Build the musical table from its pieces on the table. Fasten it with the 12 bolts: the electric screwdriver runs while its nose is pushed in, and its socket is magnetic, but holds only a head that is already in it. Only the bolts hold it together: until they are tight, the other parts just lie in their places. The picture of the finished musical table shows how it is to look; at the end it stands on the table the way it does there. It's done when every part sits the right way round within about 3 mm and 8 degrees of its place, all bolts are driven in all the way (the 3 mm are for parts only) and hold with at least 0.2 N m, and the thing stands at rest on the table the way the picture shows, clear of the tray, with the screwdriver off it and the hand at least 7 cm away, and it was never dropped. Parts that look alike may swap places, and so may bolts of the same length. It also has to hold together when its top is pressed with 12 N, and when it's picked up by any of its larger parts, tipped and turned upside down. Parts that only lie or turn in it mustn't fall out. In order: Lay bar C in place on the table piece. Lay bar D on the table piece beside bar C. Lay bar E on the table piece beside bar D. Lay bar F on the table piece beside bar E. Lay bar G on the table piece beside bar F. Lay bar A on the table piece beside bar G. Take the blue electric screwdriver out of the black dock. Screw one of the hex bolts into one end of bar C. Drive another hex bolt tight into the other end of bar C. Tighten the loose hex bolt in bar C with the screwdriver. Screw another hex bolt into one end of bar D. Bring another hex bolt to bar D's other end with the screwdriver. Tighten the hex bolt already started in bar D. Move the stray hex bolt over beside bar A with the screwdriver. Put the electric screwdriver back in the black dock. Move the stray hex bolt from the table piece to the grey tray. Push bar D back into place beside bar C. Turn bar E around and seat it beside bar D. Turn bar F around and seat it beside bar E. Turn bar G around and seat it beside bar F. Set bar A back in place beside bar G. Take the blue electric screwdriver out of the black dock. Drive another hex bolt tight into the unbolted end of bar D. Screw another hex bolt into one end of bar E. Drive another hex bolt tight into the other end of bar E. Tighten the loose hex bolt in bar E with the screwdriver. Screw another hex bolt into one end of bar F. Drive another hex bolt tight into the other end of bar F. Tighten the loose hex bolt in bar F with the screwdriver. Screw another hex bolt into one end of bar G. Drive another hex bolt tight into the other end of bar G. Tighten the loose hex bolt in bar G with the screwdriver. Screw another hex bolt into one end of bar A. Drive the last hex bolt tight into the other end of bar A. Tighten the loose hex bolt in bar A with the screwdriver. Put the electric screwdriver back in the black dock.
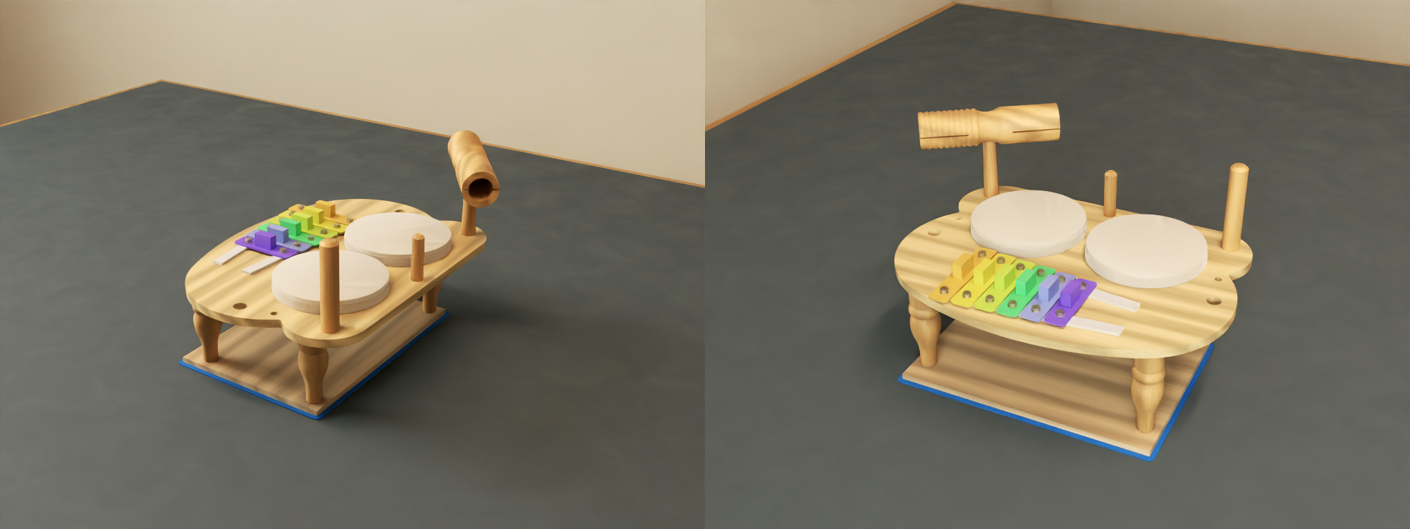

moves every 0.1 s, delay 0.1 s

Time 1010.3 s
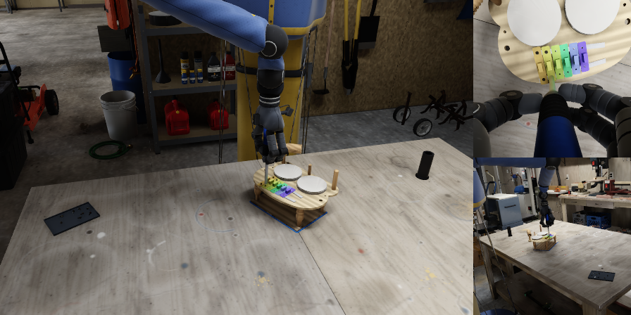C530 R522649509499600496544497410015t500479658i515516660m485516660e427521534

R501503500
R501503500
R501503501
R501503501
R501504501
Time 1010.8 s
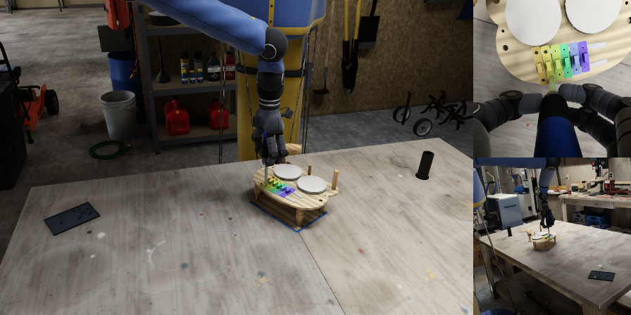C530 R522651509499600496544497410014t500479658i515516660m485516660e427522534

hold
hold
R501501501
hold
hold
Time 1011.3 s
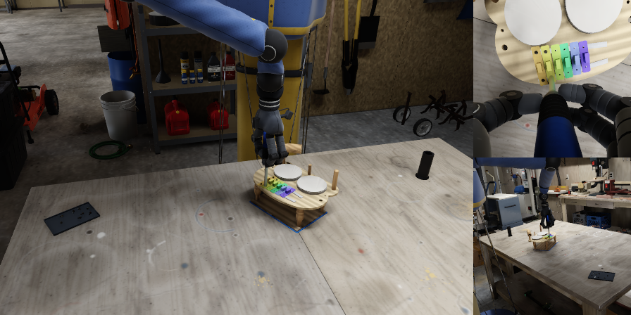C530 R522652509499600497544497410014t500479658i515516659m485516660e427523534

hold
Re490536510
hold
R500502502
R501502501
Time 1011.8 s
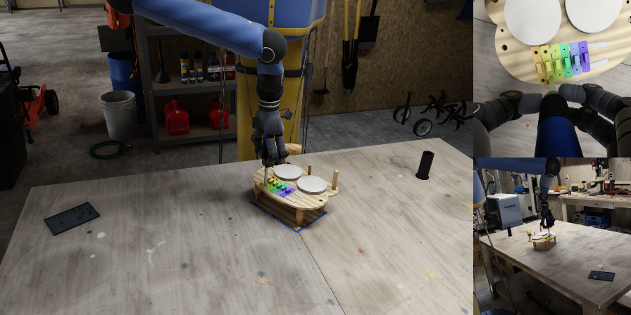C530 R522652508500600496544497410014t500479658i515516660m485516660e424531537

R502503501
hold
R501502501i500485492
hold
hold
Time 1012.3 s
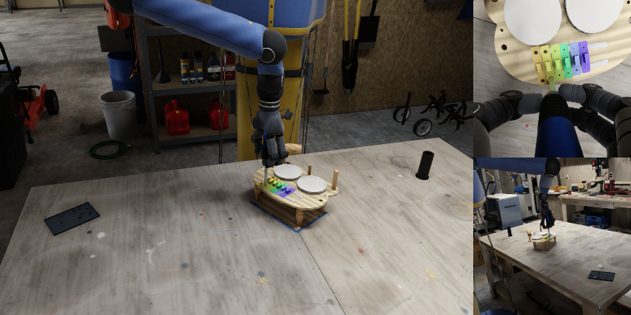C530 R522652508499600496544497410014t500479657i515516659m485516660e425531537

R501502502
hold
hold
Re495525508
hold
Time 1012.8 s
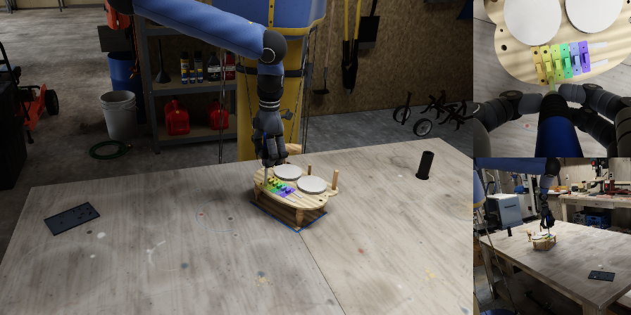C530 R522652508499600496544497410014t500479657i515516659m485516660e425531537

R501501503e499502501
R501499504e502488497
R502499504e502488497
R501499504e502489496
R501498503e502488496
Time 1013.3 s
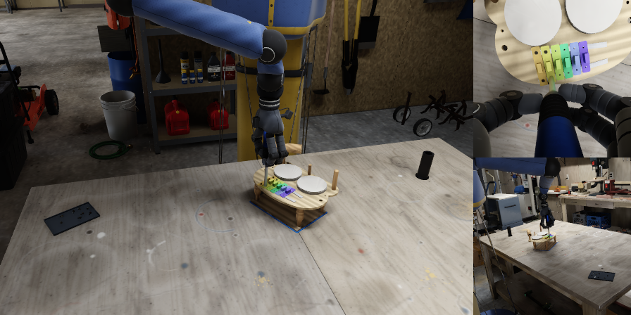C530 R522652509499600495544496410014t500480657i515516660m485517660e424532537

R501497503e502488496
R501496503e503487497
R501495503
R502494502i500484491e501493498
R501495502
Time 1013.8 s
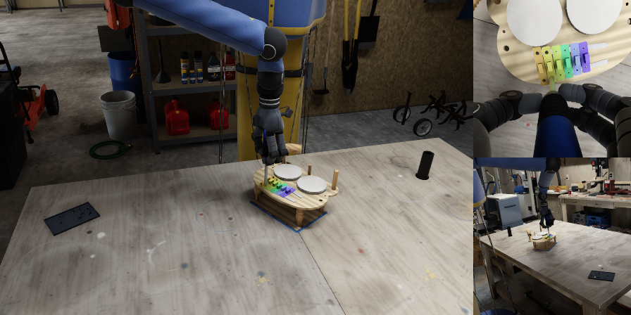C530 R522651510499600496544496410015t500479658i515516660m485516660e425526536

hold
hold
hold
R502499501
hold
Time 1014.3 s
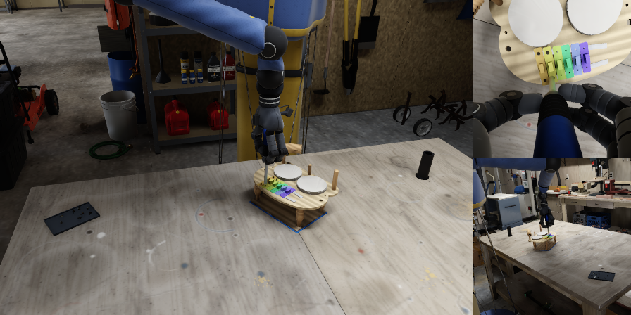C530 R522650510499600496544497410014t500479658i515516660m485516660e425525535

hold
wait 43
R501497500
R499489500
R495480501
R481479500500502500500
